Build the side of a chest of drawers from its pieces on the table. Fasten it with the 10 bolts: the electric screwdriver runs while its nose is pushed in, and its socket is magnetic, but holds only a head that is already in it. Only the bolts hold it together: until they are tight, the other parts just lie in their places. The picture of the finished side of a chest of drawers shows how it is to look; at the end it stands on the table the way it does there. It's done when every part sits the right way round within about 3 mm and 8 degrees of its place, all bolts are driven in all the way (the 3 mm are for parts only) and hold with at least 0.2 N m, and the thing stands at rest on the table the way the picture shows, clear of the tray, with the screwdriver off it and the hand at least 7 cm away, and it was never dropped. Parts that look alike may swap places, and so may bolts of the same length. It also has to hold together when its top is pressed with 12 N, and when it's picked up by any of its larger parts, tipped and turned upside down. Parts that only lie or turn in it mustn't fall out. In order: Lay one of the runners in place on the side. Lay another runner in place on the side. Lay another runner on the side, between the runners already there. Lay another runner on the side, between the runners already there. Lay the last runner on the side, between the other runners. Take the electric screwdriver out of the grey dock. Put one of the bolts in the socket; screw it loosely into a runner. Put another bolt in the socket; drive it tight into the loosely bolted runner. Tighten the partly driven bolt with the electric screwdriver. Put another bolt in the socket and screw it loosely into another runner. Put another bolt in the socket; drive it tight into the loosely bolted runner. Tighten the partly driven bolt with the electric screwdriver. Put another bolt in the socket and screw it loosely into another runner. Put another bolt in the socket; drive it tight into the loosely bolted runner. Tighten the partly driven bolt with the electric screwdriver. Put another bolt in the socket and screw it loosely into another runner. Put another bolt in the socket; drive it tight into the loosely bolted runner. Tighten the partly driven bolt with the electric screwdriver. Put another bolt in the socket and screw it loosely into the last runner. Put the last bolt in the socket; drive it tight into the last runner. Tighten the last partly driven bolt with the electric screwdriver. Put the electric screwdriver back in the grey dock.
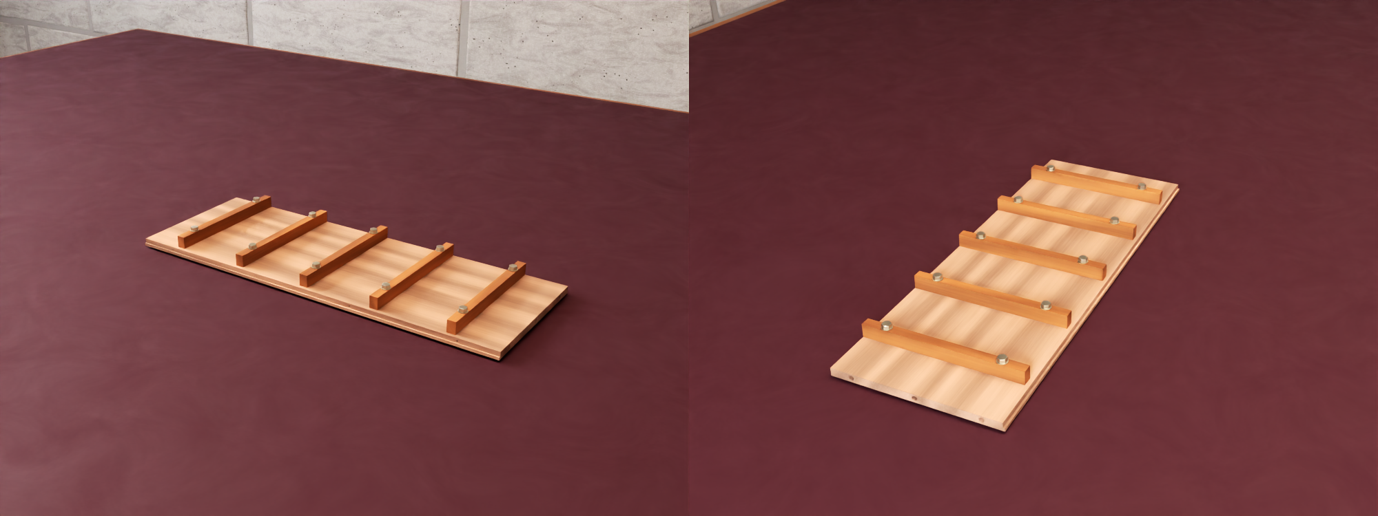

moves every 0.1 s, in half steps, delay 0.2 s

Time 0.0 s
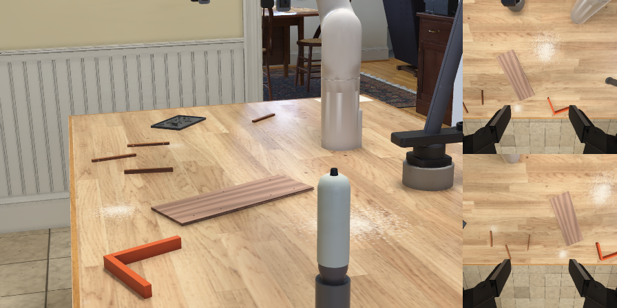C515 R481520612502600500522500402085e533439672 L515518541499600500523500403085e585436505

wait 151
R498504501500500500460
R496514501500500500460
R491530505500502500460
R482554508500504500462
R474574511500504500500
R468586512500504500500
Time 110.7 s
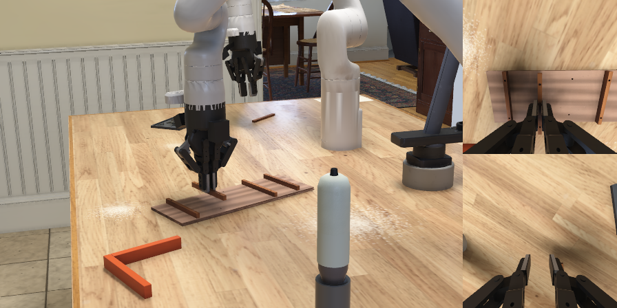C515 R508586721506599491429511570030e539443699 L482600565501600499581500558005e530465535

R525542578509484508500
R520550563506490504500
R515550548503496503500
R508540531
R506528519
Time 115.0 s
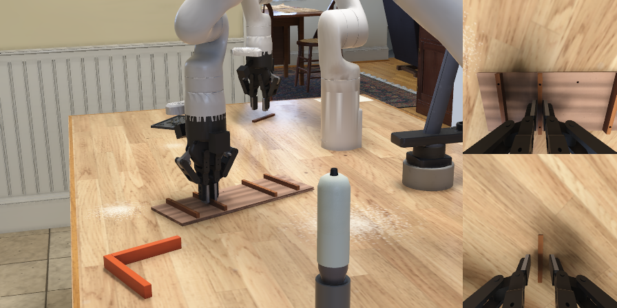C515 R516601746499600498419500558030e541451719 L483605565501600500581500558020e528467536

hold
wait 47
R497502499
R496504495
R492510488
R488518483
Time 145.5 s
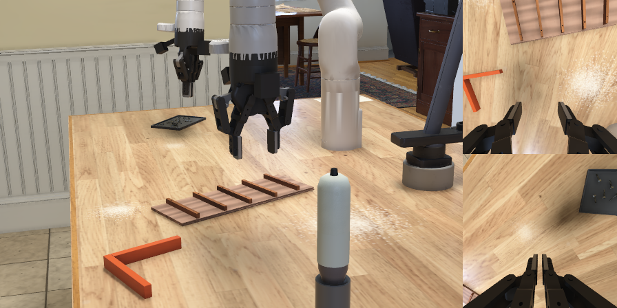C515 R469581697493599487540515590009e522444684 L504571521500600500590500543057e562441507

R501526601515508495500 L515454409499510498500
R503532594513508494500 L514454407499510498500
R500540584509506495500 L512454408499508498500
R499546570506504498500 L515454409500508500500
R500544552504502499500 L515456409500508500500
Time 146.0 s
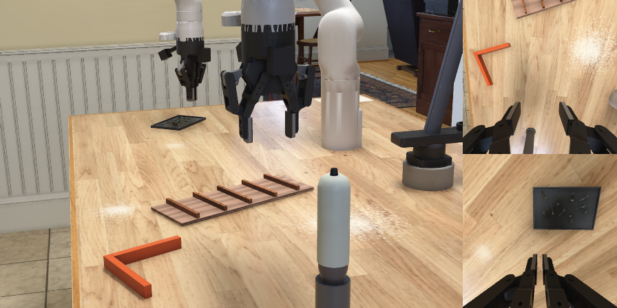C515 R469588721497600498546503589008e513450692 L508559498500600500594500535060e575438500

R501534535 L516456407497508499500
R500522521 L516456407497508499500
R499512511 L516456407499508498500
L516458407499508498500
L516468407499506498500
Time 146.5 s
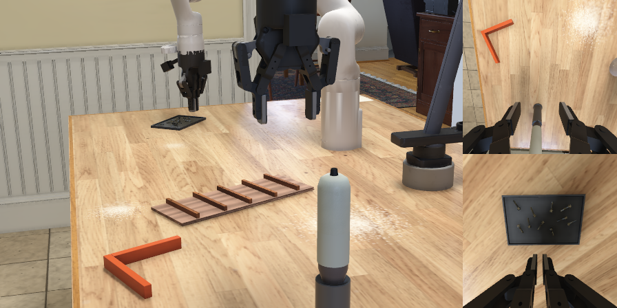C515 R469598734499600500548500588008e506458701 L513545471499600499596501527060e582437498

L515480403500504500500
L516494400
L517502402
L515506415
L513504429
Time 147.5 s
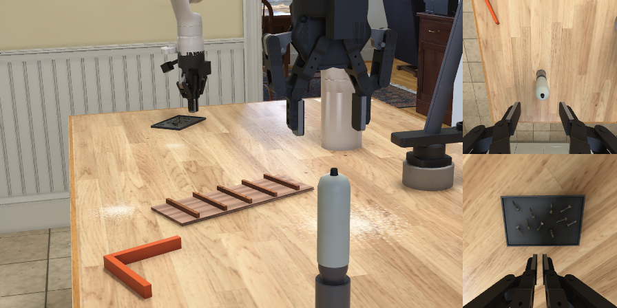C515 R469599734499600501548500588008e505458701 L520540430500600500597500523060e574440484

hold
hold
hold
hold
hold
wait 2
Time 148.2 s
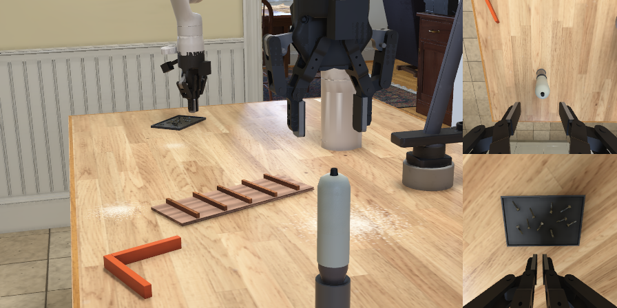C515 R469599734499600501548500588008e505458701 L520540430500600499597500523060e574440484

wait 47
R501500502500496500500 L500506500
R499500504500490500500 L502516499
R499500509500482500500 L504532501
R497500511500474500500 L507546502e487504498
R499500515500468500500 L507556502
R499500517500464500500 L504560501
R500502519500462500500 L503558501
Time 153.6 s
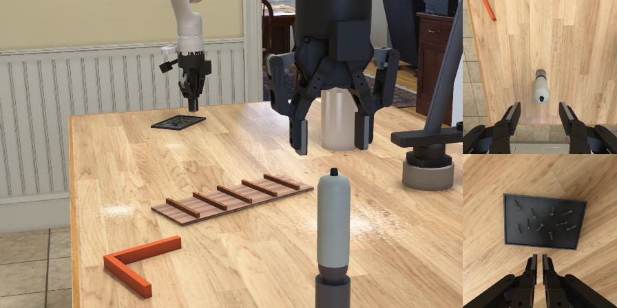C515 R469599736499600501536500593008e506458703 L521547430500600499597500523060e572441483

R497502518500462500500 L503554501
R497500518498464501500 L500544500
R497500518498464501500 L500536500
R497502518500462500500 L499522498
R497502516500462500500 L502514499500500500460
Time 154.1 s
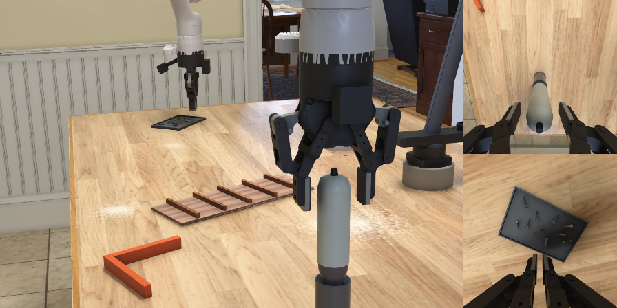C515 R469599741499600500505500600008e509460709 L521561430500600499597500523060e568443479

R497500518500464500500 L500506500500500500460
R497500518500464500500 L500502500500500500460
R497500518500464500500
R499502517500462500500 L500500500500500500460
R497504518500462500500 L500500500500500500490
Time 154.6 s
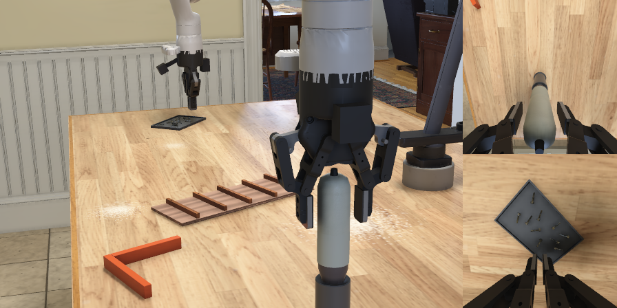C515 R468599746499600499467500595008e511461715 L521565430500600499597500523044e567444478

R495504518500464500500 L500500500500500500490
R497506518500464500500 L500500500500500500490
R497506518500464500500
R498504520500462500500
R499504517498462501500
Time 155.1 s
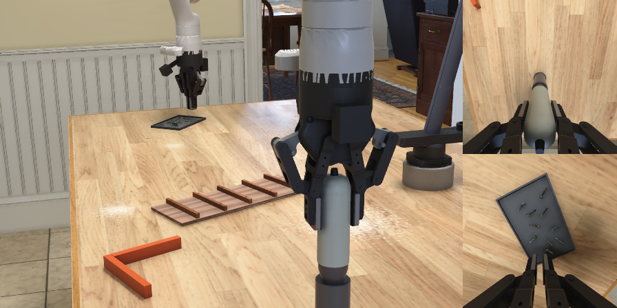C515 R467600751499600499437500577008e513464721 L521565430500600499597500523036e567444478

R499504517500464500500
R497504516500464500500
R497506516500464500500
R500506519500466500500
R498504513500470500500
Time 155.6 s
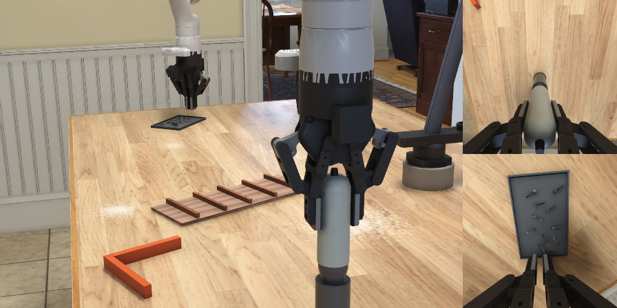C515 R466601756499600498414500550008e516467727 L521565430500600499597500523036e567444478

R497502511500476500500
R499502509500484500500
R501502508500490500500
R500502500500494500500
hold
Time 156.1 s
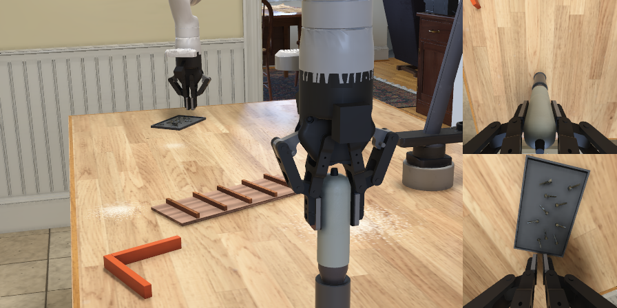C515 R466602760500600498404500527008e517470731 L521565430500600499597500523036e567444478

hold
hold
hold
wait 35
R500500500504500499500
R499502498510498499500
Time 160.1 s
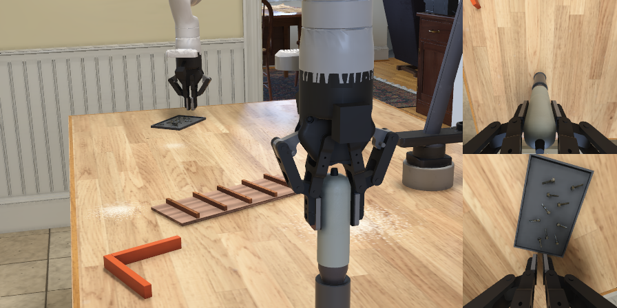C515 R466602760500600498403500525008e517470732 L521565430500600499597500523036e567444478

R496504493516496497500
R498504492519498494500
R497504490522498495500
R498502492522496495500
R498502492522496495500
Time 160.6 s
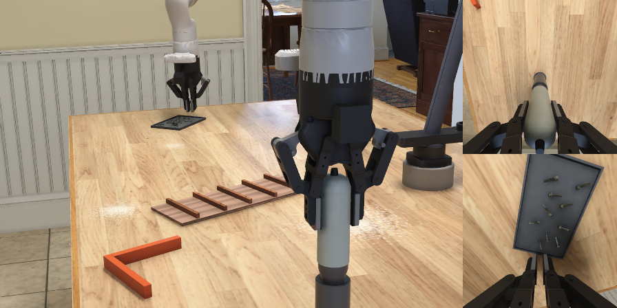C515 R466603758503599510403500523008e512468725 L521565430500600499597500523036e567444478

R498502492520498496500
R498506492520498496500
R498508492518496496500
R498508492512496498500
R499510498
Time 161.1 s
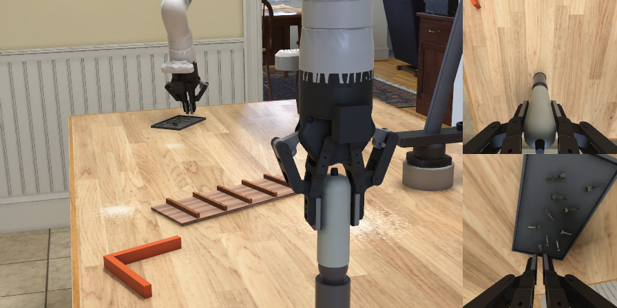C515 R465604756506596528402500521008e502465711 L521565430500600499597500523036e567444478

R500510500
R498506501
R498504501
R500506500
R502504499
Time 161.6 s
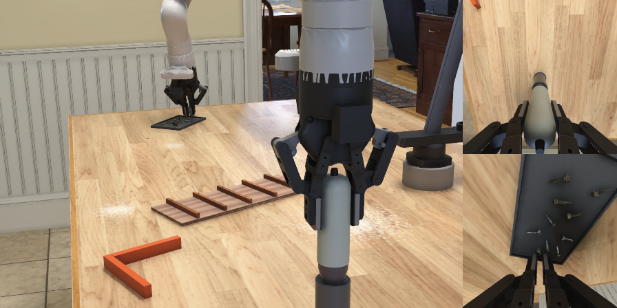C515 R465606756506595532402500519008e498466707 L521565430500600499597500523036e567444478

R502504499
R500504500
R500500500
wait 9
R500502500500500500495
hold
hold
hold
hold
hold
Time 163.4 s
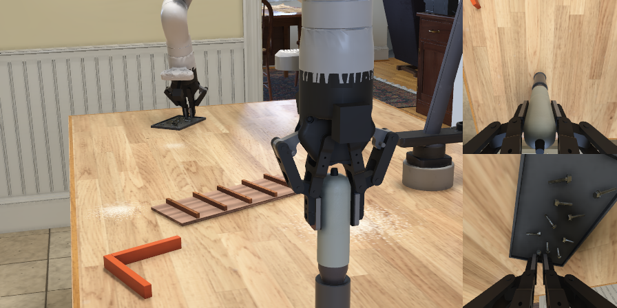C515 R465607756506595532402500520008e498467707 L521565430500600499597500523036e567444478

hold
hold
hold
hold
hold
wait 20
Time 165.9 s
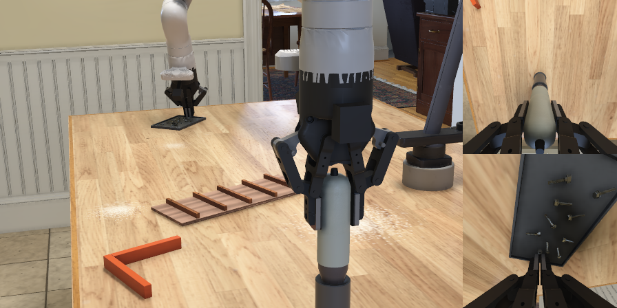C515 R465607756506595532402500519002e498467707 L521565430500600499597500523036e567444478

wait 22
R502494499
R502482499
R499460496
R499440490
R502442468
R506460441
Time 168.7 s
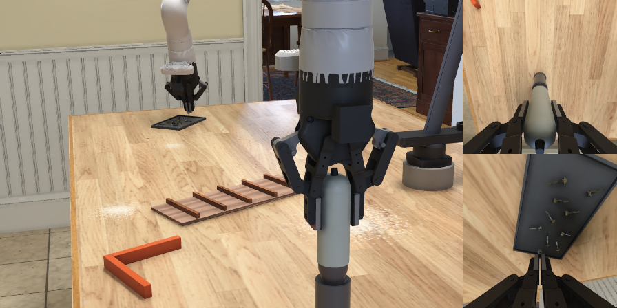C515 R465601755506595532402500519002e500464706 L521565430500600499597500523036e567444478

R506482416497498499500
R507492405497498499500
R509500398
R510502394496498501500
R510500396
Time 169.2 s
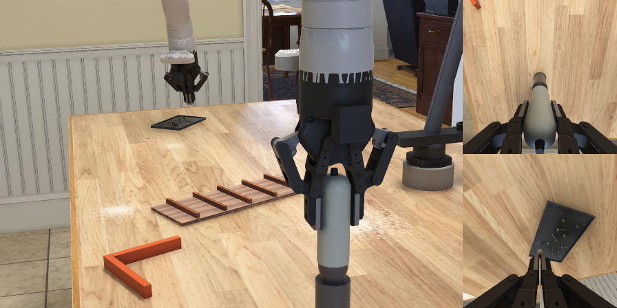C515 R466594736506595531402500519002e506456695 L521565430500600499597500523036e567444478

R510500396497498499500
R507500393497498499500 L500492500
R510502396496498499500 L500480500
R510502396 L500454500
R513502397498498501500 L497426499
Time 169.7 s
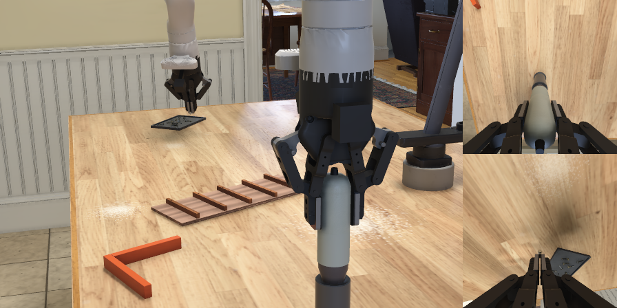C515 R469594710505595529402500517002e507452681 L521565430500600499597500523036e567444478

R510502396496498501500 L499406498
R510502396496498499500 L500398500
R508502396496498499500 L499400504
R509502398494498500500 L493406511
R508502403485498501500 L485434537500498500500
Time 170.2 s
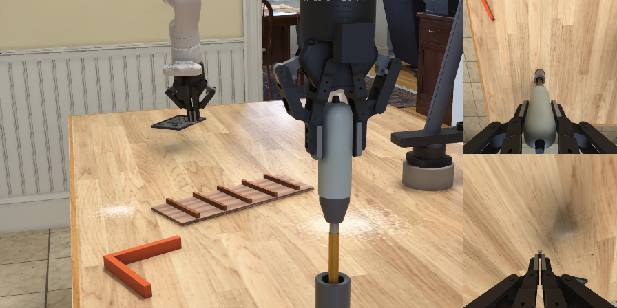C515 R472594679504596526401500515002e508450668 L521543430500600499597500523036e573441484

R507502405476498504500 L473468572500494500500
R506502410468500504500 L465492593500492500500
R508500413463500503500 L464498598500492500500
R506500414461500504500 L464498598500492500500
R505498412460500507500 L463496598500492500500
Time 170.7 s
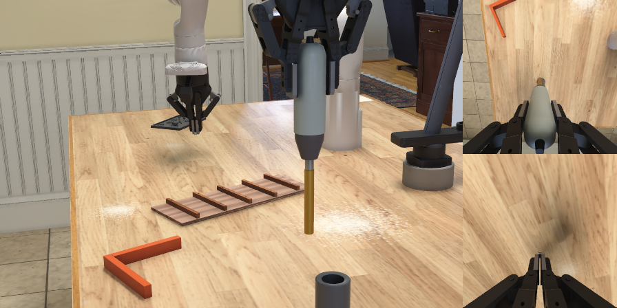C515 R475595654501600508401500514002e510449665 L515532446500600499596500528036e578438491

R508500413460500507500 L462498596502492499500
R508500415459500505500 L461500599502492499500
R506502416461500504500 L461504599500492500500
R504500415459500505500 L462508596501492502500
R506500414459500505500 L466512595501492502500
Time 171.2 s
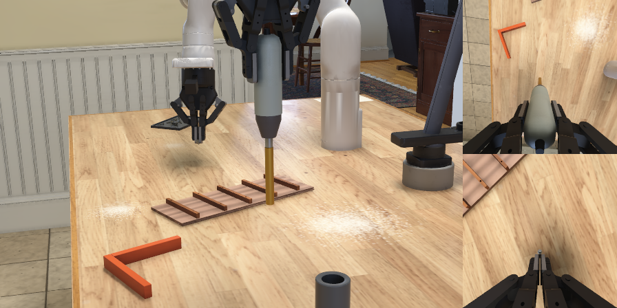C515 R477595630497596474401500514002e509450677 L505532472500600499594500535036e579437497

R504500415460500507500 L466512597502492499500
R504500415460500507500 L466512597502492499500
R506500414459500505500 L466512595501490502500
R506498414459500505500 L464512596501490502500
R506498416459500505500 L463512594500492500500
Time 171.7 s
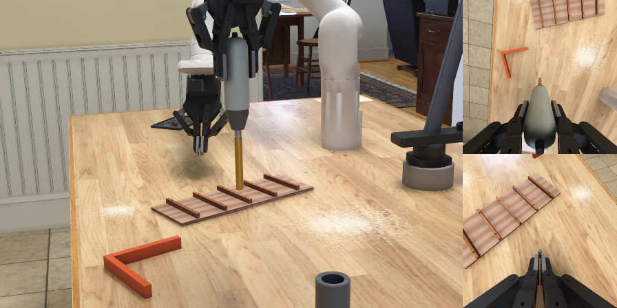C515 R479595606493582443401500513002e496463695 L496536498501600500590500543036e574438500

R504498417460502507500 L464512596500492500500
R506498416460502507500 L464512598501492502500
R505498412462500506500 L464510598501492502500
R501500413466500505500 L466512595500492500500
R497504413474500504500e448624470 L468514588502492499500
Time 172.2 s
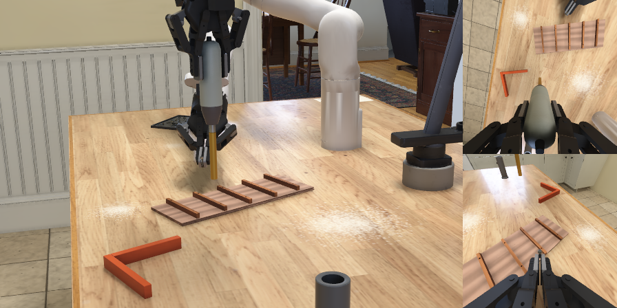C515 R481595583490557418401501513002e475495707 L486539524500600499586500550036e563441506

R492510416486502502500 L472516576
R491508427494502502500e468542435 L477516558501498502500
R491504440 L483516545
R492502456498500501500 L487514532
R495500472 L492508521e493506517
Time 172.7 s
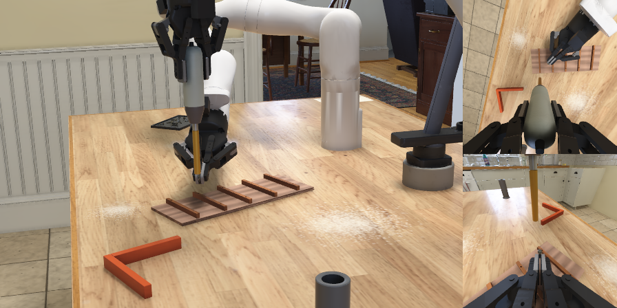C515 R480596561489544411401500513002e462521696 L478544545500600499584500555036e551447515

R496500489 L495504510
R499498496
hold
R500500500
hold
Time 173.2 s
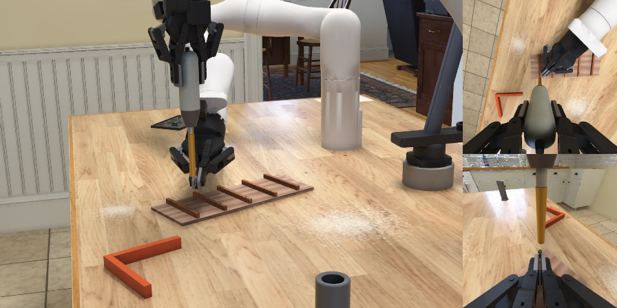C515 R479596556489543410401500513002e460522690 L477546549500600500584500555036e548448518

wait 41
L500498500500498500500
L501498502500494500500
L501498502500490500500
L501498502500480500500
L500498500500472500500
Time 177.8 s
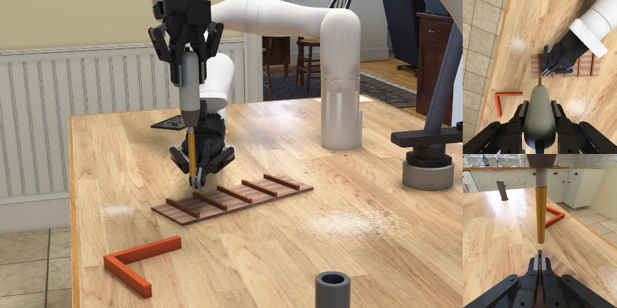C515 R479596556489543410401500513002e460522690 L477546548500600500583500556036e548448518

L501496502500466500500
L501496502500464500500
L500498500500464500500
L502498499500464500500
L503498501500462500500
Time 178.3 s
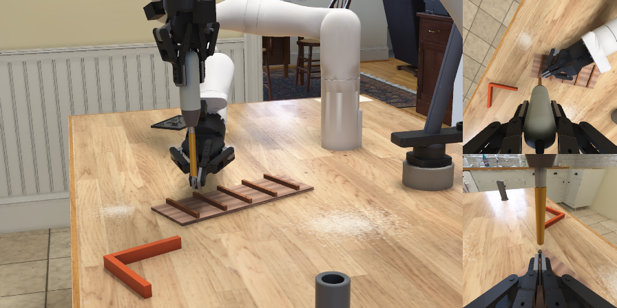C515 R479596556489543410401500513002e460522690 L477546549500600500565500576036e549448520

L501496502500462500500
L500498500498464501500
L501500502500464500500
L501500502500462500500
L500498500500462500500
